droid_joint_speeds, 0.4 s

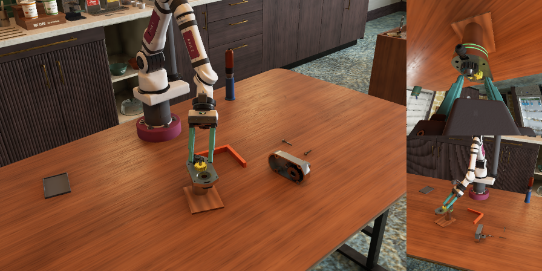R joints 0 27 127 -114 37 -47, 434 -123 134, 49 -51 -71, 72 69 0, 44. Camera 1208 -676 737, -70 52 -49, 61 79 -5

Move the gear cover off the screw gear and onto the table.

[-0.02, -0.10, 0.02, 0.14, 0.00, -0.14, 0.45]
